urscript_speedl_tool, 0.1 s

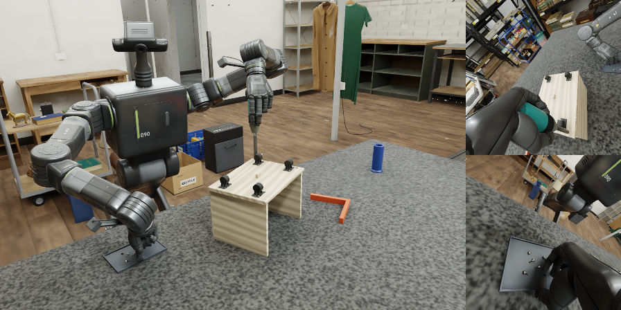R -280 599 824, 0 100 0, -26 0 96, 1, tips 18 35 106, 18 59 108, 6 43 74, -10 40 66, -21 39 59. L 53 296 1077, -1 100 0, -9 0 100, 29, tips 13 -20 124, 23 -64 125, 6 -65 125, -10 -43 56, -22 -42 51. Base. Camera 600, -2 35 94, 100 4 0

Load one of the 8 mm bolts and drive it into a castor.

speedl(in_tool([0.000, -0.003, 0.006, 0.00, 0.00, 0.00]), a=5) # right
rq_move(252) # right
set_thumb([0.000, 0.000, 0.000]) # right
set_index([0.000, 0.000, 0.000]) # right
set_middle([0.000, 0.000, 0.000]) # right
set_ring([0.000, 0.000, 0.000]) # right
set_little([0.000, 0.000, 0.000]) # right
speedl(in_tool([0.000, 0.000, 0.000, 0.00, 0.00, 0.00]), a=5) # left
rq_move(218) # left
set_thumb([0.000, 0.000, 0.000]) # left
set_index([0.000, 0.000, 0.000]) # left
set_middle([0.000, 0.000, 0.000]) # left
set_ring([0.000, 0.000, 0.000]) # left
set_little([0.000, 0.000, 0.000]) # left
set_base([0.000, 0.000, 0.00])
